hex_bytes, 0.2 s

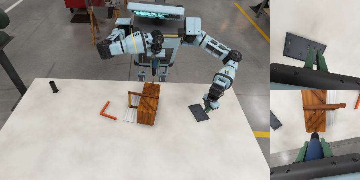R 127 733 934, 1 100 0, -100 1 5, 34. L 507 1003 779, 0 100 0, 36 0 -93, 10. Base. Camera 1823, 0 71 70, 100 0 0

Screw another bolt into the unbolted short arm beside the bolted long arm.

7F77DE801800800800FE9800800800800800800E85800800800
